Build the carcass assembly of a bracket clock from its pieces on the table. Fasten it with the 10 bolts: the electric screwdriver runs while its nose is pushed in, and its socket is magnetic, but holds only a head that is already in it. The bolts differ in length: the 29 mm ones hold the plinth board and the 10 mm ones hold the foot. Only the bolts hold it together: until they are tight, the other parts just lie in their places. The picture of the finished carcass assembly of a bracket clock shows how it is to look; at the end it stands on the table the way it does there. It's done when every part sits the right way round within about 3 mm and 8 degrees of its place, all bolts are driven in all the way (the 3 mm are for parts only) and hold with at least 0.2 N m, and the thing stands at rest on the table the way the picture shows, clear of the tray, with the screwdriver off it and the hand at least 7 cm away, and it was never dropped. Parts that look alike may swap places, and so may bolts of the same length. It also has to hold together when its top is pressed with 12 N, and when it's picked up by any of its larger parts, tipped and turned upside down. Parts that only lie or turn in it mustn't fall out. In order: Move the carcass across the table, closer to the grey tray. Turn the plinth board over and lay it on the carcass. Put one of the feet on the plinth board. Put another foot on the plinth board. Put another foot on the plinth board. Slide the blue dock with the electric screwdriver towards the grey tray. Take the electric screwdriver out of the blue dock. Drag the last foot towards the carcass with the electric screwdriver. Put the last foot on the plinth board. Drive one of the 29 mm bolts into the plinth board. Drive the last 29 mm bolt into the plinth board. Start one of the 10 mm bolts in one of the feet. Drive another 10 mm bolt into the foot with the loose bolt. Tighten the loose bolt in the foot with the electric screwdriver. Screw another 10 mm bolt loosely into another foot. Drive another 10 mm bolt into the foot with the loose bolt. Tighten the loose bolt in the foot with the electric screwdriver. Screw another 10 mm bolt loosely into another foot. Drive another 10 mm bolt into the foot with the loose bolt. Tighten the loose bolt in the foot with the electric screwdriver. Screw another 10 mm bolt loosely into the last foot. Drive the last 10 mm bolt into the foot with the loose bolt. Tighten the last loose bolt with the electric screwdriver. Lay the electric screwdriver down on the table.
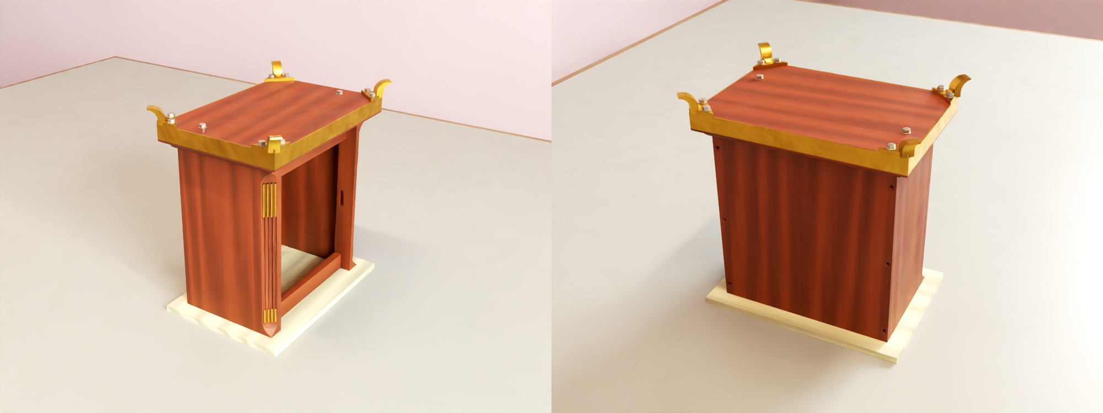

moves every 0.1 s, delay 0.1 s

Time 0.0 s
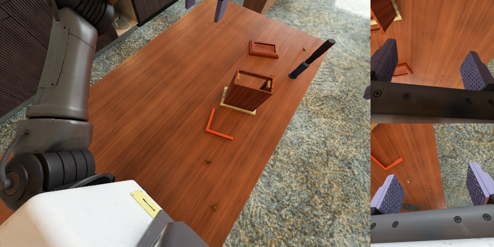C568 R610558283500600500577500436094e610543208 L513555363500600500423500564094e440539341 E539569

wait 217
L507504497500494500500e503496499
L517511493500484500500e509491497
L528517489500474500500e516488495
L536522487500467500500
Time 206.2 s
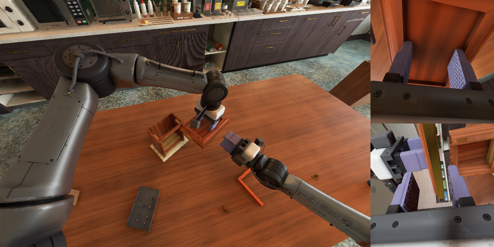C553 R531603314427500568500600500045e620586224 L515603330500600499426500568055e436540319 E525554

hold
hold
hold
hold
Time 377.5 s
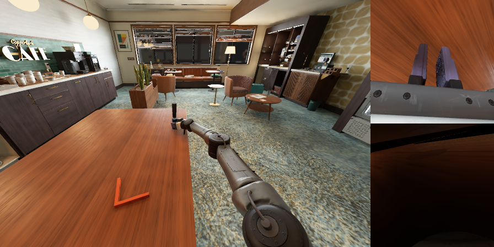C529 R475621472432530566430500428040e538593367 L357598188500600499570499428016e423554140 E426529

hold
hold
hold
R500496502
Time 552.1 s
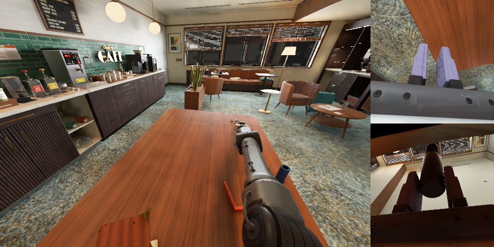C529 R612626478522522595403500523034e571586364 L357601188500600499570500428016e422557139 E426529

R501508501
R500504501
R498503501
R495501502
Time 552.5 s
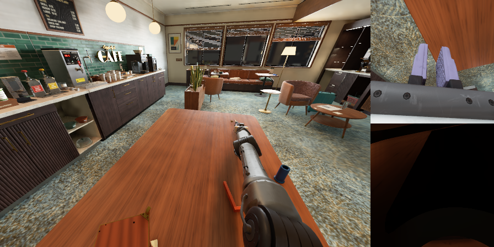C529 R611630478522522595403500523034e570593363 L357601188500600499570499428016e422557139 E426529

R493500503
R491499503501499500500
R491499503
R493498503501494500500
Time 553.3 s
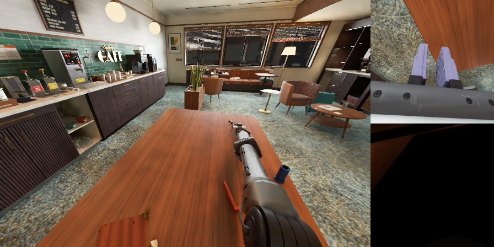C529 R605630480508521597400500508034e571595363 L357601188500600499570499428016e422557139 E426529

R479498499500488500500
R481499498500490500500 L500500501
R484499498500491500500
R491499498501494500500
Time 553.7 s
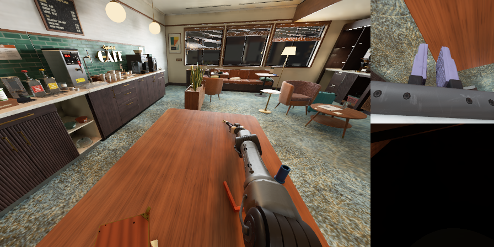C528 R597630479491521597400500491034e571591363 L357601188500600499570500428016e422557139 E426529

R497500499
hold
R500499501500500500500
hold
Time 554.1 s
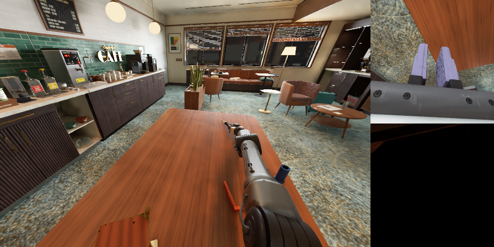C529 R595630478488521597401500487034e570590364 L357601188500600499570499428016e422557139 E426529

hold
hold
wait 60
R499499500
R495499499
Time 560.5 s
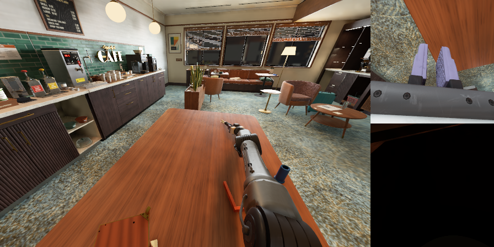C529 R595630478488521597401500487034e570590364 L357601188500600499570499428016e422557139 E426529

R489499498
R485499497500499501500
R484499496
R483499496500499500500
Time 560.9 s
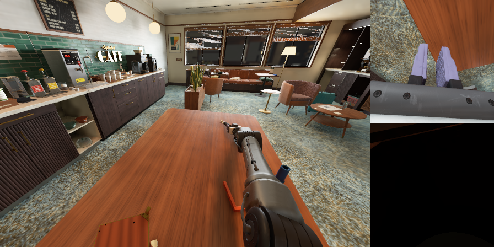C529 R591630478488521597401500487034e570584364 L357601188500600499570499428016e422557139 E426529

R483499496
R483499496
R483499496
R483499496
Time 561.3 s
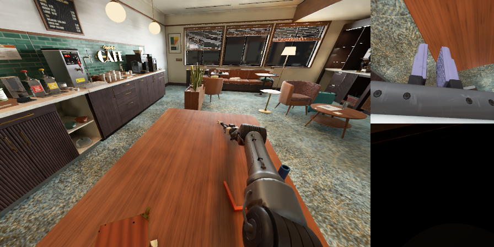C529 R584630476487522597401500487034e571576364 L357601188500600499570499428016e422557139 E426529

R484499496
R484500497
R484500497
R484499496
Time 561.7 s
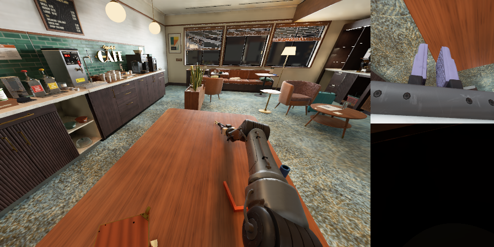C529 R577630474487521597401500487034e572572364 L357601188500600499570499428016e422557139 E426529

R483499496500498500500
R483499496500495500500
R483500496501492500500
R483500495501490500500
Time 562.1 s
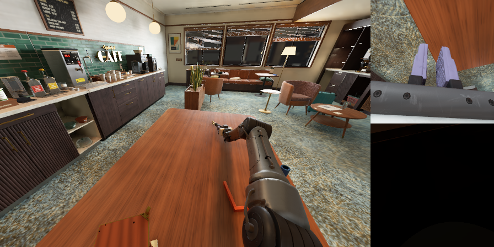C529 R571630472485522596401500484034e573569363 L357601188500600499570499428016e422557139 E426529

R483500494500490500500
R483499493500490501500
R483500493500490501500
R483500493500490500500
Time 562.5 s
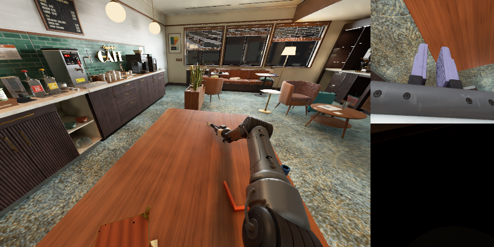C528 R563630470471521593405500470034e573568363 L357601188500600499570499428016e422557139 E426529

R483500492500491500500
R484499491500491500500
R484499490500490500500
R485499490500490500500
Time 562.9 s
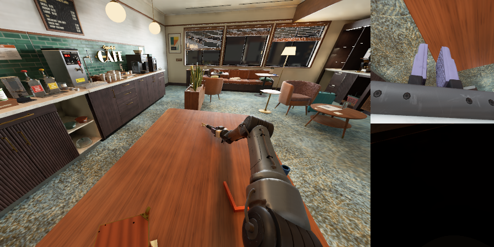C528 R556630466459521589409500458034e573567363 L357601188500600499570499428016e422557139 E426529

R485500490500490500500
R486500490500491500500
R489500491500493500500
R493500495500495500500
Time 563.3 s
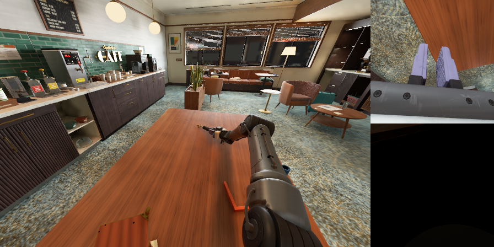C528 R550630462447521582416500446034e573566363 L357601188500600499570499428016e422557139 E426529

hold
hold
hold
hold
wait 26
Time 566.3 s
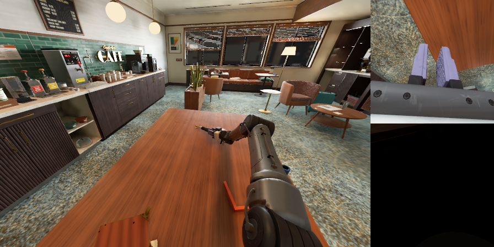C528 R548630461444521580418500442034e573566363 L357601188500600500570499428016e422557139 E426529

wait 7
R498499498500499500500
R494499494500496500500
R490499490500493500500
R488500488500491500500
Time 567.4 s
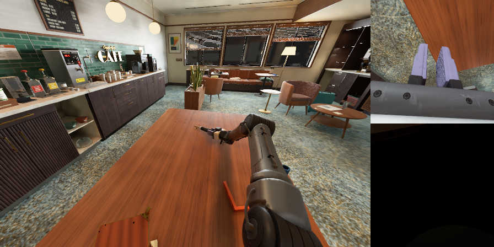C528 R546630459441522578421500439034e573565363 L357601188500600499570499428016e422557139 E426529

R487500487500490501500
R487500486500489500500
R488499485500490500500
R488499485500490500500
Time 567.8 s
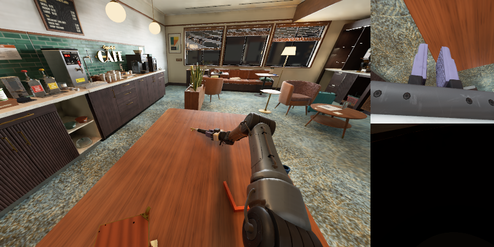C528 R541630453430521569430500429034e574564362 L357601188500600499570499428016e422557139 E426529

R489500484500490500500
R490500484500490500500
R490500484500489500500
R490500484500489500500
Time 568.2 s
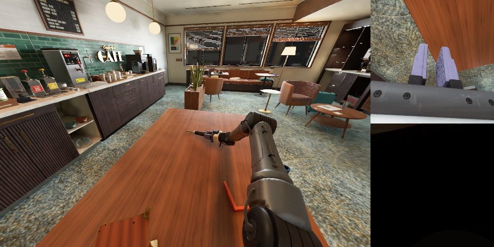C528 R537630447421521558441500419034e574562362 L357601188500600500570499428016e422557139 E426529

R491500483500490500500
R492500482500490500500
R492500482500490500500
R493500482500491500500
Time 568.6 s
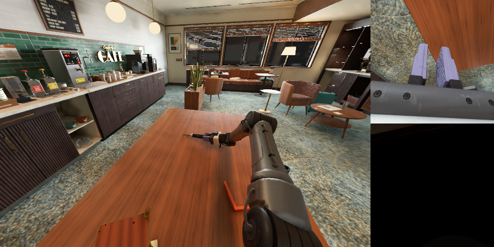C528 R533630439414521546453501412034e574561362 L357601188500600499570499428016e422557139 E426529

R494499482500493500500
R495499482
R495499483
R495500484e507491496
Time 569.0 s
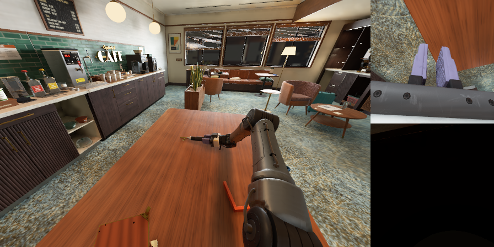C528 R530630432410521539460501408034e574558361 L357601188500600499570499428016e422557139 E426529

R495500484
R495499483
R495499483
R494499484
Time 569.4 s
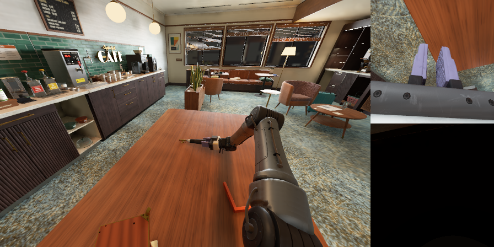C529 R528631425411521539460501408034e576555360 L357602188500600499570499428016e422557139 E426529

R494500484
R495500484
R496499486
R498497491
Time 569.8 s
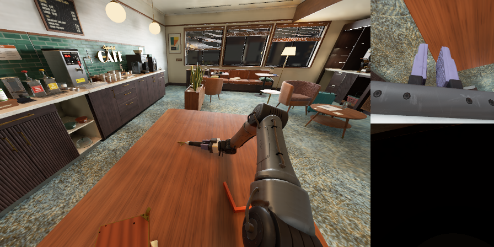C529 R526631418410521539460501408034e578552358 L357602188500600499570499428016e422557139 E426529

R500494498
R502491504
R503487507
R502480506
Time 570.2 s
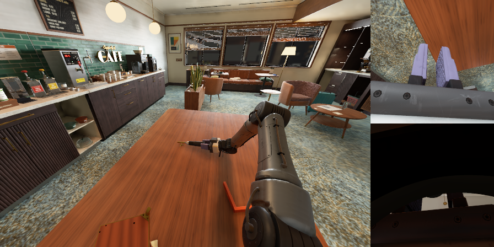C529 R526629417410522539460500408034e578550357 L357602188500600499570499428016e422557139 E426529

R501475503
R501473502
R501475502
R500479502
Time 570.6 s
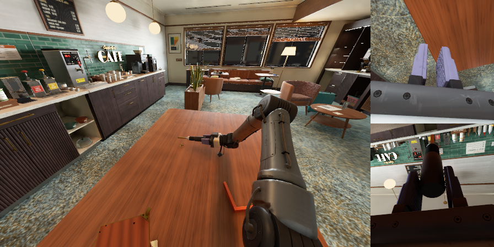C529 R527619418410522539460501408034e579543354 L357602188500600499570499428016e422557139 E426529

R500485501
R500492501
R500497500500500502500
hold
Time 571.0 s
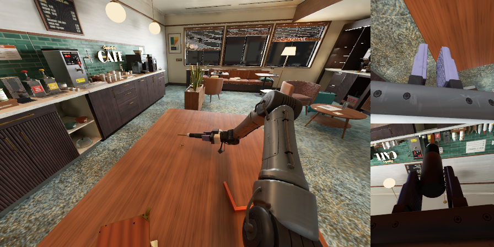C529 R527614419410522539460501408034e579539352 L357602188500600499570499428016e422557139 E426529

hold
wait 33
L500499500
R500495501 L500495500
R500488501 L500489500e500490500
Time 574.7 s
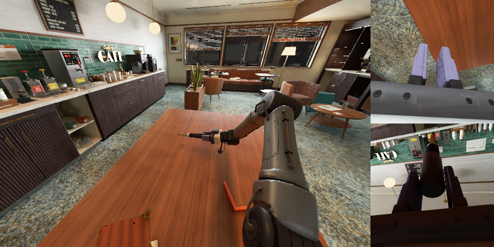C529 R527614419410521539460500408034e579539352 L357602188500600499570499428016e422557139 E426529

R500480501e500480500 L500481501e500481501
R500473501e500474500 L499475501e500474500
R499470500e501471500 L499472501e500471500
R500467500e501468500 L500469500e500468500
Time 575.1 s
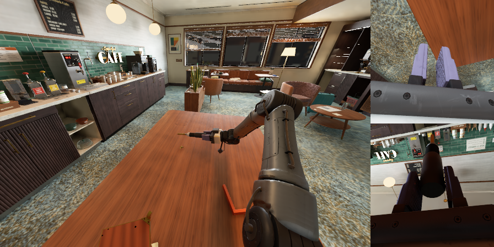C529 R527613419410521539460500408034e579538352 L357601188500600500570500428016e422556139 E426529

R500466500e501466501 L500466500e499466499
R500467501e502466503 L500467500e499467499
R500471501e503469504 L500471501e498470498
R500475501e504472505 L500476501e497474497
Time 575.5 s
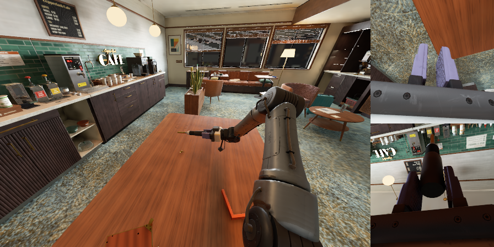C529 R527609419410521539460500408034e578535351 L357597188500600500569500428016e423553140 E426529

R500481500e504478506 L500483500e497481497
R500489500e504486506 L500490500e497488496
hold
hold
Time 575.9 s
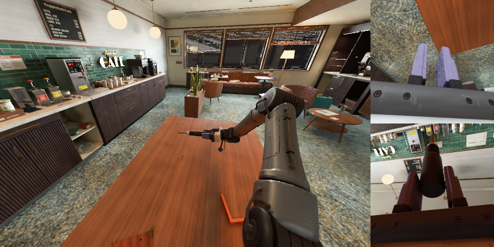C529 R527611419410521539460500408034e579537351 L357599188500600500570500428016e423555139 E426529

L500501500
hold
hold
hold
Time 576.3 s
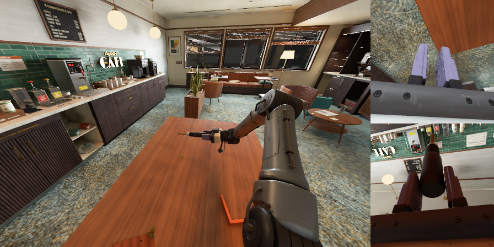C529 R527612419410521539460500408034e579538352 L357600188500600499570499428016e422556139 E426529

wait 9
B505500500
B518500500
B534501500
B543502500
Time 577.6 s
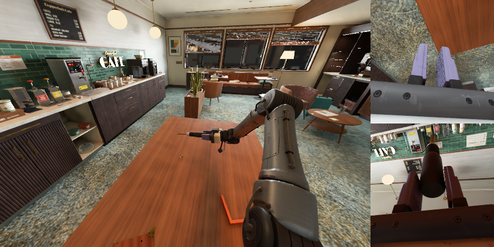C529 R527612419410522539460500408034e578537352 L358601188501600499570499428016e422555139 E426529

B543502500
B532501500
B514500499
B501500489
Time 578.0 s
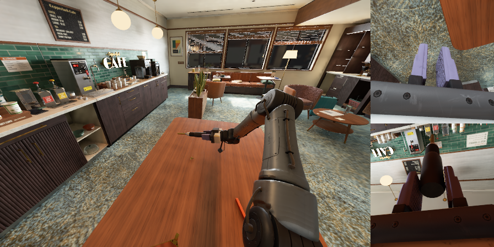C528 R526612419410521539460500408034e580538352 L357600188500600500570500428016e423556139 E426529

B497500472
B498500455
B500500444
B501500442
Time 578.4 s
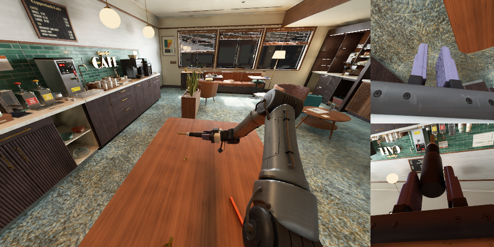C529 R527612419410521539460500408034e579538352 L357600188500600499570499428016e422556139 E426529

B501500449
B500500464
B500500483
hold
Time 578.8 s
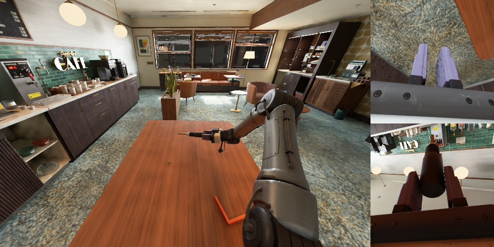C528 R527612419410521539460500408034e579538352 L357600188500600499570499428016e422556139 E426529

hold
hold
hold
hold
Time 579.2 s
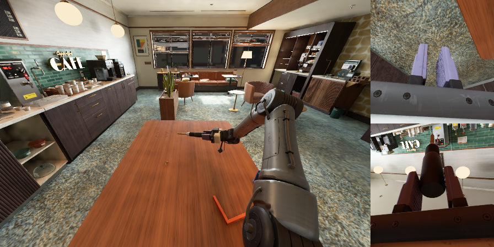C529 R527612419410521539460500408034e579538352 L357600188500600499570499428016e422556139 E426529

hold
hold
hold
hold
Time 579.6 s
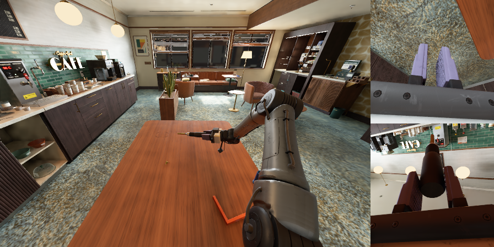C529 R527612419410521539460500408034e579538352 L357600188500600499570499428016e422556139 E426529

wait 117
Re506502498
Re517507495
Re525512493
Re527514492
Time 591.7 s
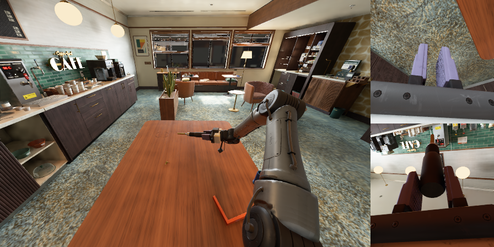C528 R527612419410521539460500408034e582539351 L357600188500600500570500428016e422556139 E426529

Re526516492
Re525517491
Re524518491
Re522519492
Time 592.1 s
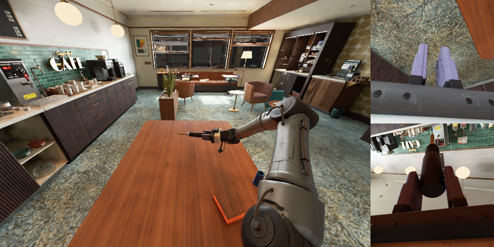C529 R527612419410521539460500408034e593545347 L357600188500600500570500428016e422556139 E426529

Re521520492
Re519521492
Re517521492
Re516521493
